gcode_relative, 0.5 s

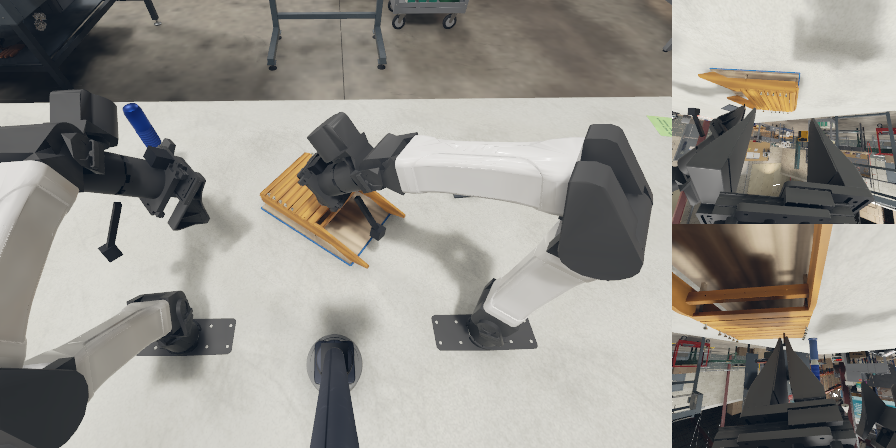R 311 19 870, 45 51 -73, -83 54 -13, 5. L 247 256 940, 45 -48 -75, 75 66 3, 70. Camera -90 -1 1392, 55 -1 -84, -2 -100 0

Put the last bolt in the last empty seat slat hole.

T1 G91 G1 X-19.2 Y40.0 Z-19.8 A7.9 B-4.2 C1.1 S0.0
